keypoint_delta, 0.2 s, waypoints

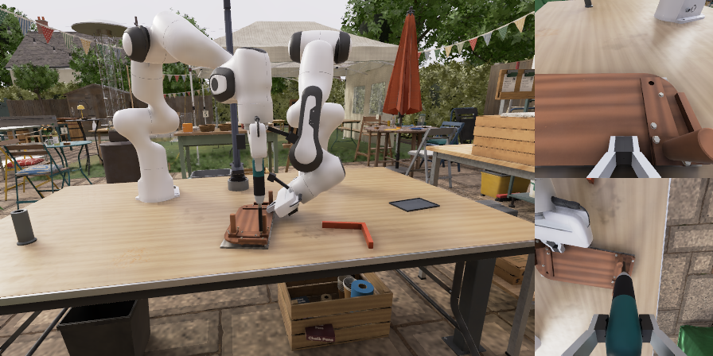R -29 148 726, 1 100 0, 8 0 -100, 31. L 0 346 916, -85 52 8, 10 1 99, 0. Camera 380, -1 25 97, 100 3 0

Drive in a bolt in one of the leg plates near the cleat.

R499499500501500490499500509 L500505502501502504500502495
